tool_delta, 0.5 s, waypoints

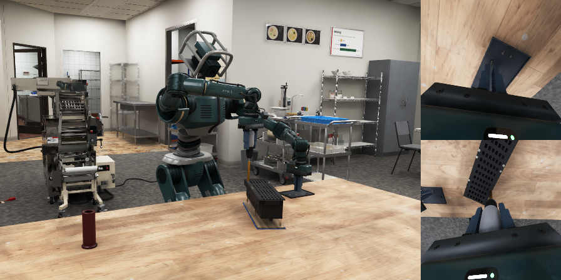R 168 237 1530, -1 100 0, -71 -1 -71, 35. L 422 468 1721, 0 100 0, -66 0 75, 7. Base. Camera 502, 0 14 99, 100 -2 0

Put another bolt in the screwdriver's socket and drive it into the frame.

R501499501501501500465 L500499510500500499502
